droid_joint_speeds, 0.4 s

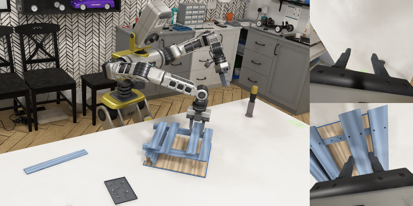R joints 109 11 -126 59 -56 75 -83, 565 -103 119, 0 0 -100, 86 50 0, 43. L joints 134 58 -117 113 -87 72 106, 483 250 256, 49 -4 -87, -69 60 -41, 58. Torso joints 313. Base. Camera 1391 -1341 944, -61 67 -42, 72 69 7

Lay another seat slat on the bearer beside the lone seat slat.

[0.00, 0.00, 0.00, 0.00, 0.00, 0.00, 0.00, 0.70, 0.02, 0.02, -0.04, 0.12, -0.24, 0.03, -0.09, 0.47, 0.000, 0.000, 0.000, 0.000]
